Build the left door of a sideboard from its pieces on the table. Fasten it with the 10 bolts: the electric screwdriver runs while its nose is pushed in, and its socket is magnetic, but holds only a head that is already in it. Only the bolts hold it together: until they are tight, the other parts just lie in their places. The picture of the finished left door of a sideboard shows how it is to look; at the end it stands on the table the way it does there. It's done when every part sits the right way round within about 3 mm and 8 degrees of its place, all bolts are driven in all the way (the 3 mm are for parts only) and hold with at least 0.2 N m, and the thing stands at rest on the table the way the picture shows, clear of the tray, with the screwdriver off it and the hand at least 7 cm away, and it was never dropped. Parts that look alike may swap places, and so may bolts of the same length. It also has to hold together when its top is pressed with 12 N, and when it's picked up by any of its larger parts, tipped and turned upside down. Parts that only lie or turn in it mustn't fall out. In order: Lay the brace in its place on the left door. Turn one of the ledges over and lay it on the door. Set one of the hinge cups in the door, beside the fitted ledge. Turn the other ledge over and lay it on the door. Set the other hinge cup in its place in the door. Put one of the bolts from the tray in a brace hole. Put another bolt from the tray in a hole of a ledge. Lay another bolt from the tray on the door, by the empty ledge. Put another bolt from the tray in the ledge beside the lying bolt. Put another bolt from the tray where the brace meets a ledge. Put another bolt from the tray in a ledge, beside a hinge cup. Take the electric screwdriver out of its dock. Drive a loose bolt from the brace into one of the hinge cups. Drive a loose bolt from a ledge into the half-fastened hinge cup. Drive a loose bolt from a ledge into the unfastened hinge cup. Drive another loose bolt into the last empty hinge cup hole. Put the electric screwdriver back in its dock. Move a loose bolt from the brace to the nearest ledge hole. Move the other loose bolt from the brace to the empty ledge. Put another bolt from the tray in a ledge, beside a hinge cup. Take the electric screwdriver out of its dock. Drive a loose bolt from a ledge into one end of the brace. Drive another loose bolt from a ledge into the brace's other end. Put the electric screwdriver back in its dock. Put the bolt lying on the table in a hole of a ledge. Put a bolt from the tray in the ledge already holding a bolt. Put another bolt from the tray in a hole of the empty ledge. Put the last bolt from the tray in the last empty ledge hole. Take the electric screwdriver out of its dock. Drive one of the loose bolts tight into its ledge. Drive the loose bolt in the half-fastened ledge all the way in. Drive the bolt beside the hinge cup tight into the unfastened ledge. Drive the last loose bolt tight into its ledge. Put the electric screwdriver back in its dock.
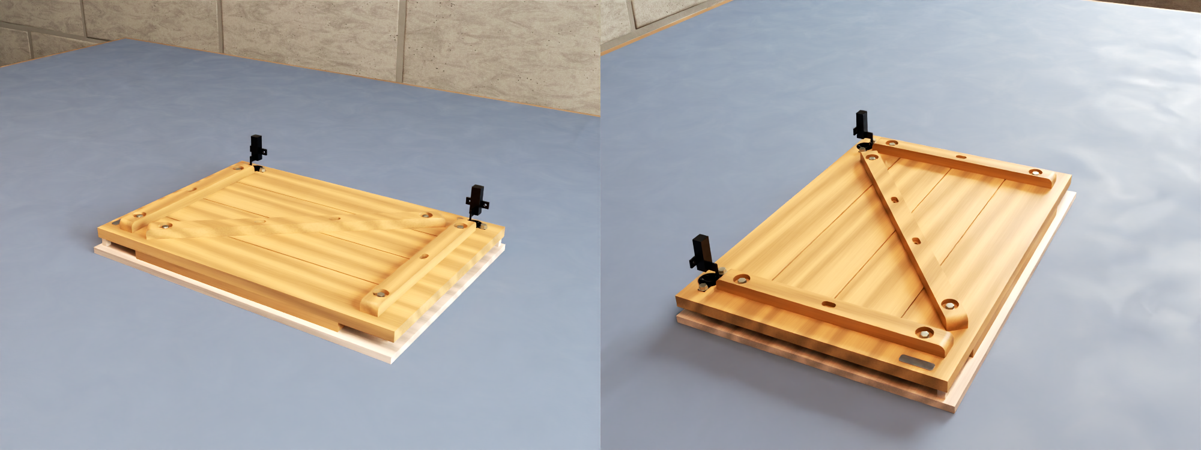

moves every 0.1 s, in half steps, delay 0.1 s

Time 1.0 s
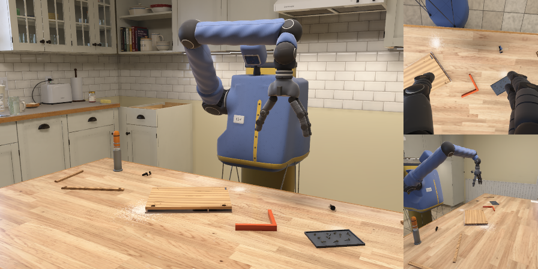C511 R573553572500600500584500446152t500408677i515590678m485590678e492464646

R501498502
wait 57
R501494502
R501486502
R503480501e501484497
R504474503e497474495
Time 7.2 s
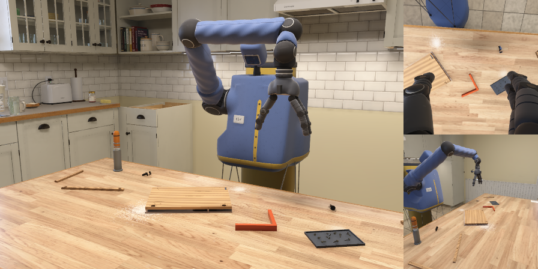C511 R573551572501600500584500446152t500408677i515590678m485590678e492463647

R502470504e497470495
R501466502e498470496
R500456500e499462498
R501450502e499456498
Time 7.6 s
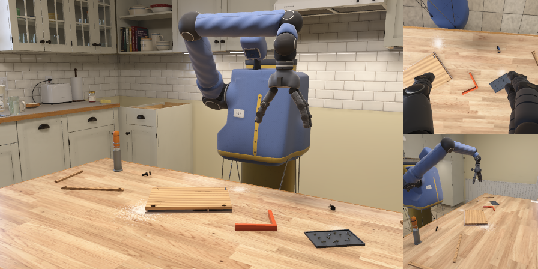C511 R573544572501600500584500446152t500408677i515590678m485590678e492456646

R502446504e499452498
R503442501e501446497
R503438501e500440496
R501434502e496434493
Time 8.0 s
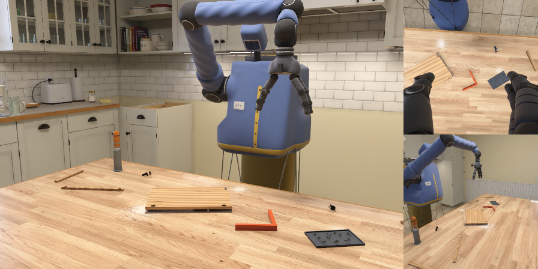C511 R573532572501600500584500446152t500408677i515590678m485590678e493445647

R501430502e495430489
R501426502e493422486
R504426503e490414480
R504424503e488408475
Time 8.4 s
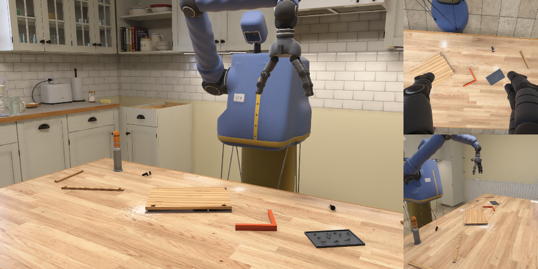C511 R573519572501600500584499446152t500408677i515590678m485590678e494432649

R503422501e485402469
R502420499e481394465
R503422501e478388460
R503422501e474382452
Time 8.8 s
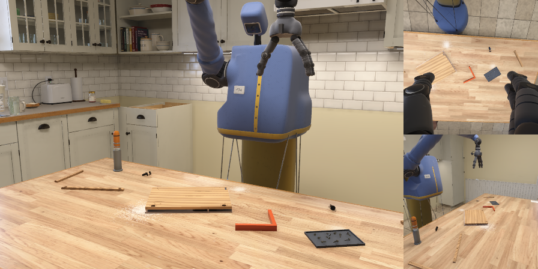C511 R573499572502600499584498446152t500408677i515590678m485590678e496418652

R503422501e471378445
R503422501e466374439
R503426501e462372432
R503428501e461368425
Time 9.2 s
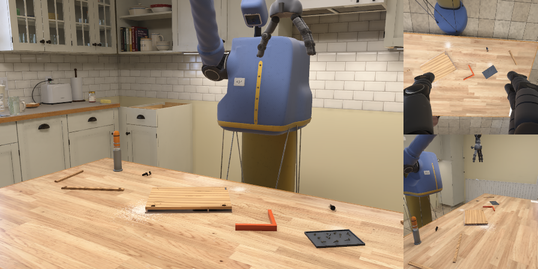C511 R573483573503600499584497446152t500408677i515590678m485590678e497404655

R503432501e459366420
R504436500e456368415
R504438500e454368411
R504444498e451368408
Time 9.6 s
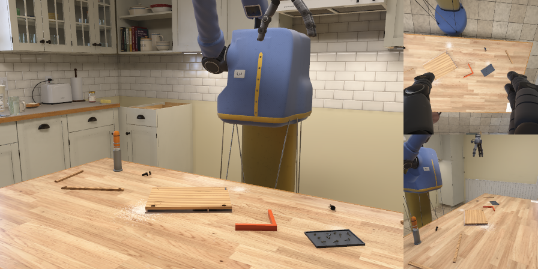C511 R573469573503600498584496446152t500408677i515590678m485590678e498391658

R502448499e449372405
R504454500e449376405
R504458500e449380405
R504466500e449388405
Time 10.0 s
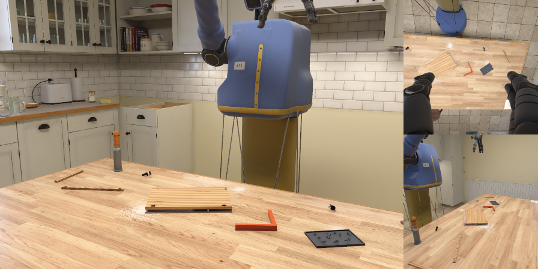C511 R573458573503600498584496446152t500408677i515590678m485590678e499381658

R504472500e450396407
R504478500e452406410
R503486501e454416416
R504492503e458428423
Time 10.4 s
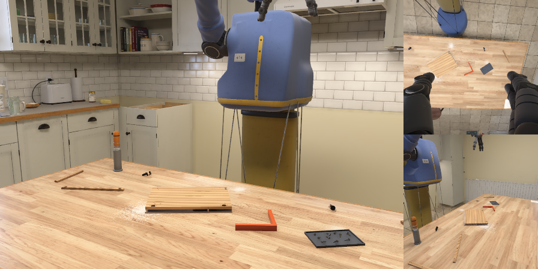C511 R572453572503600499584497446152t500408677i515590678m485590678e498373656

Re461440430
Re467448438
Re472456447
Re476464456
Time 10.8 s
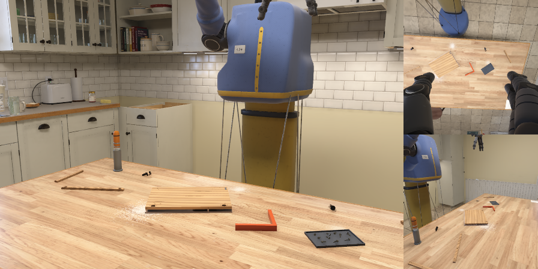C511 R573453572501600500584499446152t500408677i515590678m485590678e495369651

Re481472465
Re485480474
hold
hold
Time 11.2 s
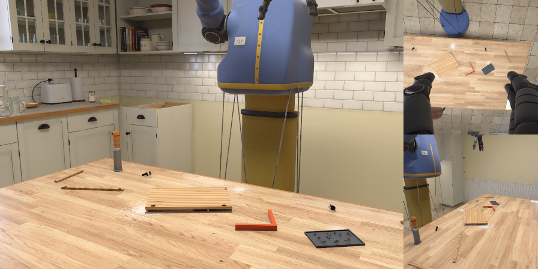C511 R573453572501600500584500446152t500408677i515590678m485590678e493365647

hold
hold
hold
hold
hold
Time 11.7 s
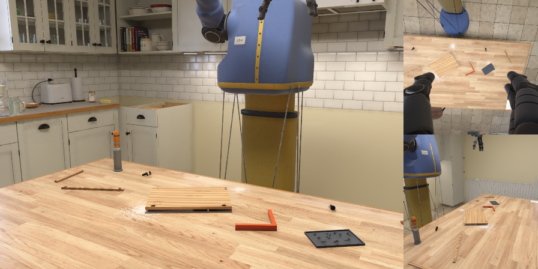C511 R573453572501600500584500446152t500408677i515590678m485590678e493365647

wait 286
R501494502t500505500i500495500m500495500
R499480503t500505502i500496501m500496501e511474517
R492476506t500514505i500489504m500489504e511456532
R475494517500504500500t500524506i500482505m500482505e492458537
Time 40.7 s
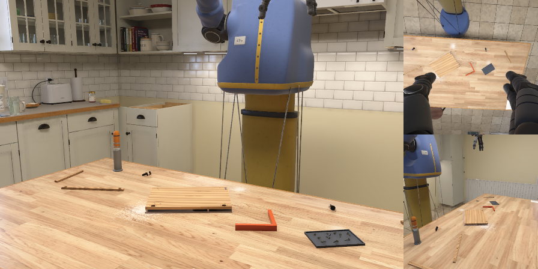C511 R572452572500600500584500446152t500412677i515586679m485586679e494362649

R456520524500508500500t500527505i500479505m500479505e471468536
R441540525502510499500t500520502e463470538
R434550524502512499500t500480494i500514495m500514495e451488528
R429556524502514499500t500474493
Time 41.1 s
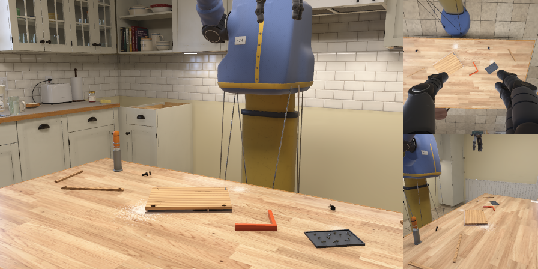C511 R564455576500600501582501442105t500439684i515567684m485567684e490353658

R427558524502514499500e421530503
R426560525502512499500
R429560528503512501500
R432560529503512501500e434534506
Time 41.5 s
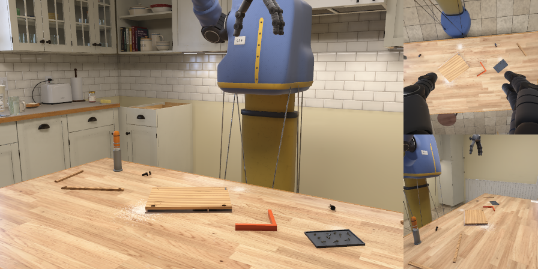C511 R549467581501600502576501435147t500414677i515584679m485584679e473358660

R434558528503512501500
R432556529503512501500
R432556529503512501500e439534512
R432558529503512501500
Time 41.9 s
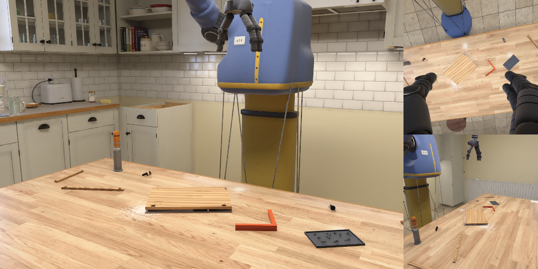C511 R531482588501600504569502427150t500413677i515585678m485585678e458365662

R433562531503512501500
R434562530503512501500e443538515
R434560530503512501500
R433558531503512501500
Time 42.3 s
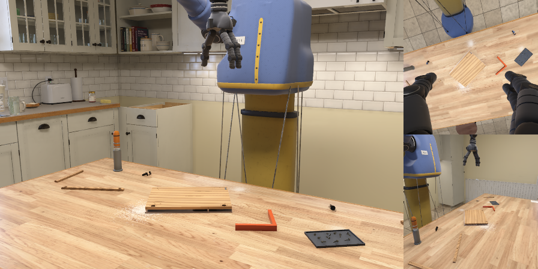C511 R515496594502600506561504421150t500413677i515585678m485585678e444373666

R429556528502512504500e449536518
R428556526502512504500
R431554523503514501500
R430560525503514501500e442558522
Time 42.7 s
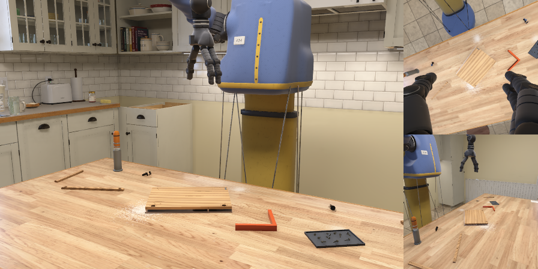C511 R499509600501600508554506416150t500413677i515585678m485585678e433381671

R430560525502512504500
R431560527502512504500
R432558529503512501500
R435560532503512501500e456542528
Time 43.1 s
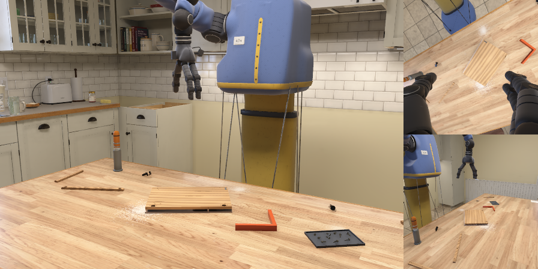C511 R482523606501600509545508411150t500413677i515585678m485585678e421392676

R435560532502512504500
R434558528502512504500
R430556525501512502500e463540529
R428556526501512502500
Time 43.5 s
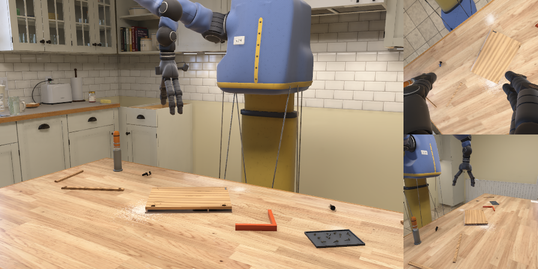C511 R467537612502599511536510407150t500413677i515585678m485585678e412401682

R428554526502512504500
R431556527502512504500
R433554526501512502500
R434556524501512502500e464568535
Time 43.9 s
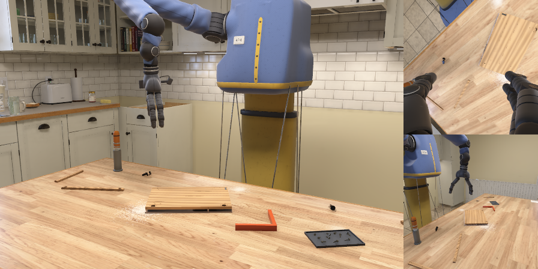C511 R452549617502599513528512405150t500413677i515585678m485585678e404410689

R434558524502512504500
R431560527504512503500
R433558526502512504500
R432558529502512504500
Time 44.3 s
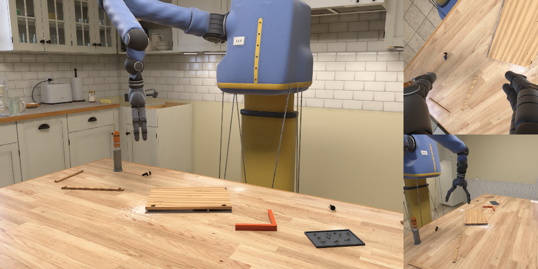C511 R434564624502599515518514403150t500413677i515585678m485585678e397422697

R430556530502512504500e475560535
R427556529502512504500
R428558531501512502500
R431560527502512504500
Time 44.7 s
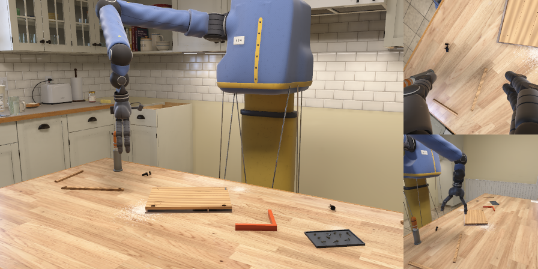C511 R418577630502599517509516402150t500413677i515585678m485585678e392433704

R430562525502512504500
R431560523500512504500e487566524
R432560524500512504500e488572526
R439558525502512504500
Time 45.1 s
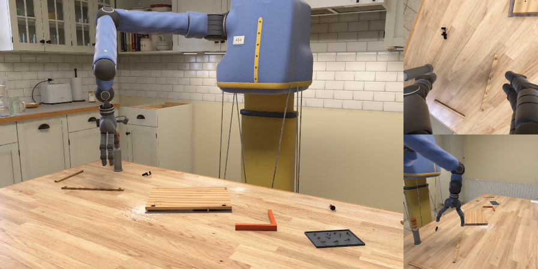C511 R404590635503598518500518402150t500413677i515585678m485585678e389444709

R450550520502510504500
R464532513500508504500
R477524511499506503500
R484520508
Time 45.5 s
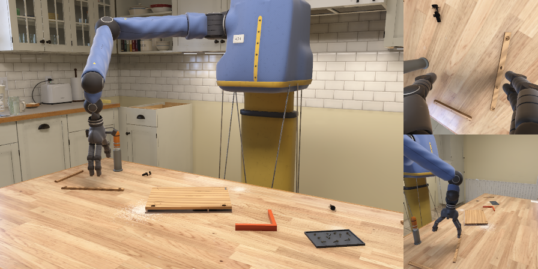C511 R390603640503598519491520402150t500413677i515585678m485585678e389453711

R487520506
R495522503
R500520500
hold
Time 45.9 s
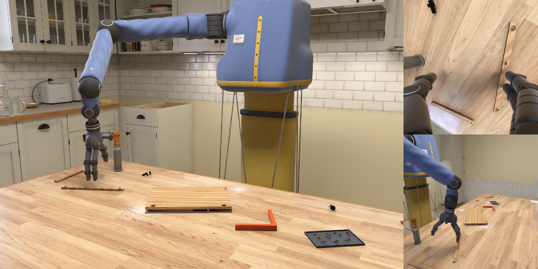C511 R386608641503598519490519402150t500413677i515585678m485585678e389457711

hold
R503496501
hold
hold
hold
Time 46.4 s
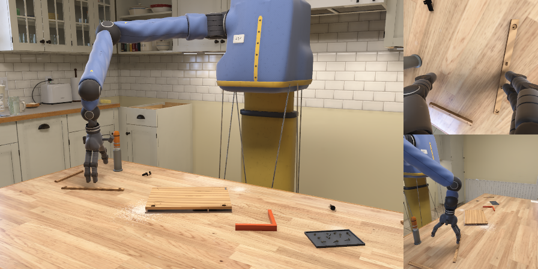C511 R386610641503598519490519402150t500413677i515585678m485585678e389458710

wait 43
R503504501
R501512502
R501518502
R503518501
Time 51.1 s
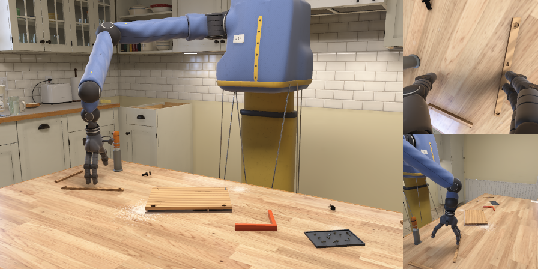C511 R386612641503598519490519402150t500413677i515585678m485585678e390459710

R503510501
hold
hold
hold
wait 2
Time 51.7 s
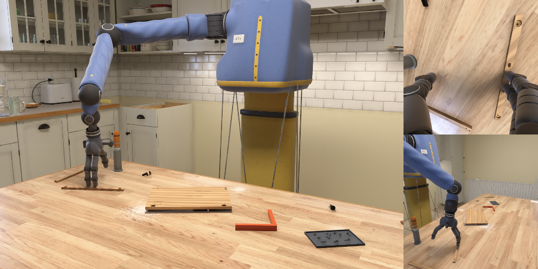C511 R386614641502598519490519402150t500413677i515585678m485585678e390461709

hold
R503498501
R504500500
R504502498
R502504499
R503504501
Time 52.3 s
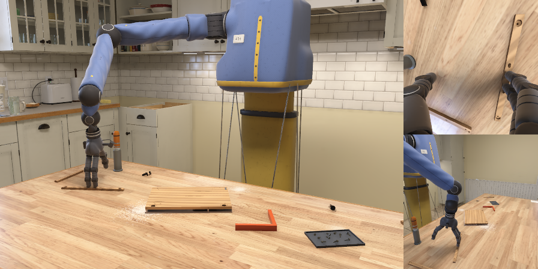C511 R386615641503598519490519402150t500413677i515585678m485585678e390461709

R503496501
hold
hold
hold
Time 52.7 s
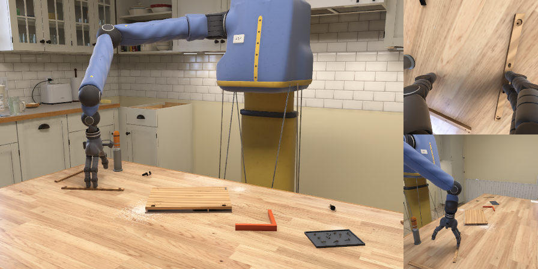C511 R386616641502598519490519402150t500413677i515585678m485586678e390462709

hold
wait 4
R503498501
R502500499
R503500496
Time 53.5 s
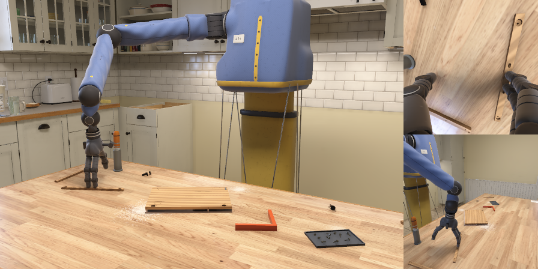C511 R386616641502598519490519402150t500413677i515585678m485586678e390462709

R502500495
R503500492
R502500490
R502502490i500501500m500501500
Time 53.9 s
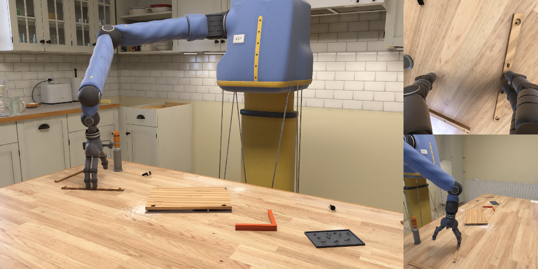C511 R386616640502598518490519402149t500413677i515585678m485585678e391462708

R502504490
R503504492503500501500
R502504495
R502504495
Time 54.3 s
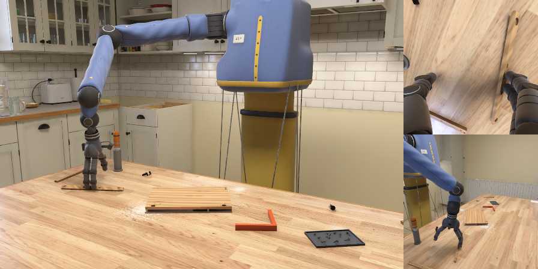C511 R386617637502598518490518402151t500413677i515587678m485587678e392463706

R502502495m500499500
R504500494i500498500
Rm500498500
Ri500499500m500499500
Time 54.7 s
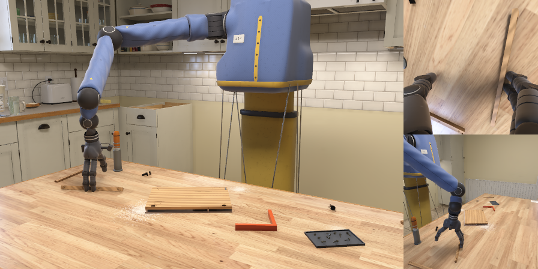C511 R386618636502598519489519402151t500413677i515587678m485587678e393464704

hold
hold
hold
hold
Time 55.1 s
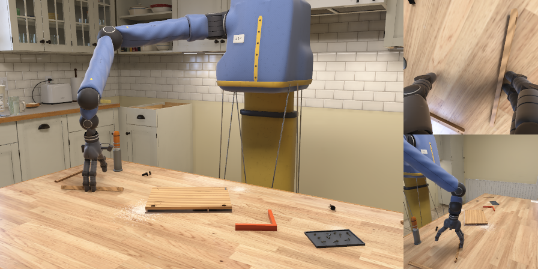C511 R386618636502598519489519402150t500413677i515586678m485585678e393464703

hold
R503490501
R505478502
R514474511
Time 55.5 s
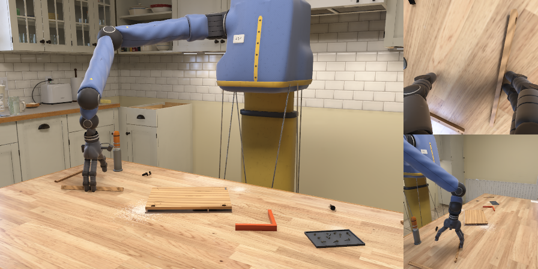C511 R386617636502598519489519402150t500413677i515586678m485585678e393464704

R526480525
R533486535
R536490538e490492525
R533492535
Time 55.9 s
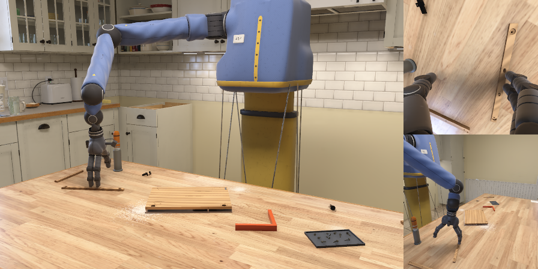C511 R390614640502598519489519402150t500413677i515586678m485585678e390461709

R527492527
R517492516
hold
hold
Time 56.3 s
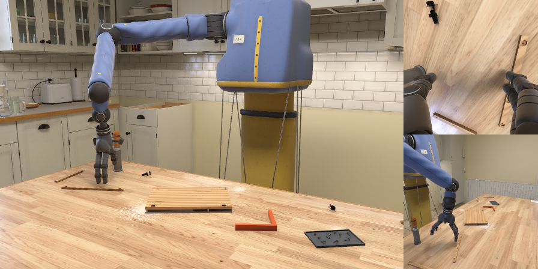C511 R396613646502598519490519402150t500413677i515586678m485585678e388460714

hold
hold
hold
hold
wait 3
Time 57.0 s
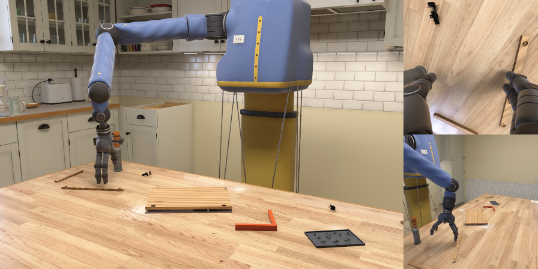C511 R396613646502598519489519402150t500413677i515586678m485585678e388460714

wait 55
R493496495
R480494487
R469492482
R463492478
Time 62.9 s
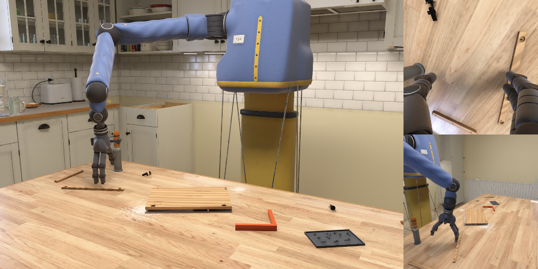C511 R393612645502598519489519402150t500413677i515586678m485585678e389460713

R472504483498502501500
R487514491
R496512497
R500502500
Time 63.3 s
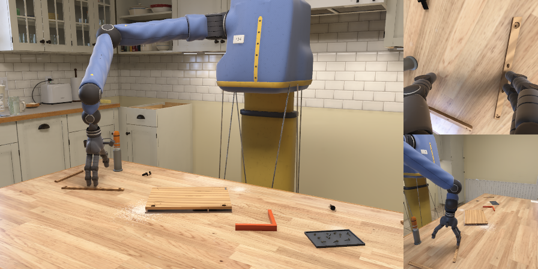C511 R387614641503598519489519402150t500413677i515586678m485585678e390461710

hold
hold
hold
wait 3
R503500501e505502487
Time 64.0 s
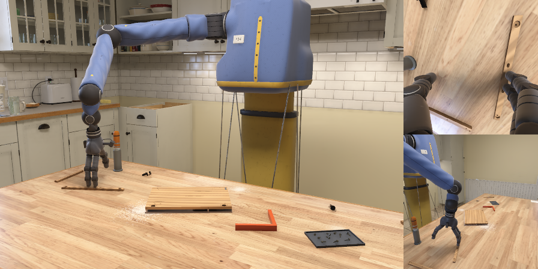C511 R387614641502598519489519402150t500413677i515586678m485585678e390462710

R504502503
R504500500
R505502502
hold
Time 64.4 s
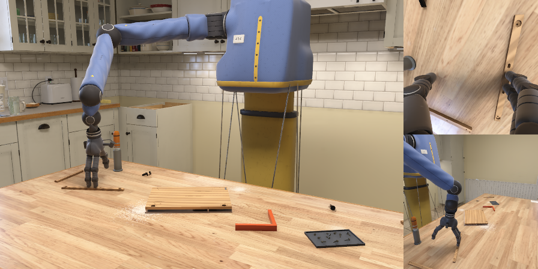C511 R387615641502598519489519402150t500413677i515586678m485585678e390461709

R503502501
R503496501
R503494501
hold
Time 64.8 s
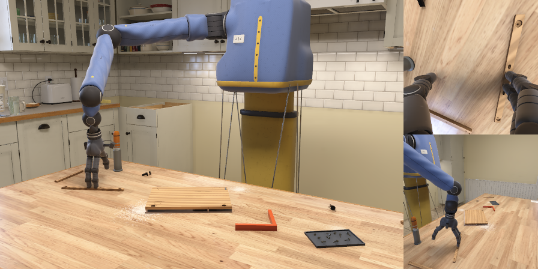C511 R387616641502598518489518402150t500413677i515586678m485586678e390462710

hold
hold
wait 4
R502498499
R503500496
